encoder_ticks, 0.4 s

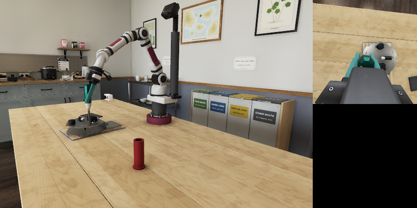R joints -1 21 103 -10 36 -8, 484 4 201, 40 0 -91, 0 -100 0, 31. Camera 809 1027 377, -60 -78 -19, -80 61 1
2039,2291,3225,1933,2456,1959,31

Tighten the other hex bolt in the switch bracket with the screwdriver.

2040,2289,3226,1934,2456,1958,0
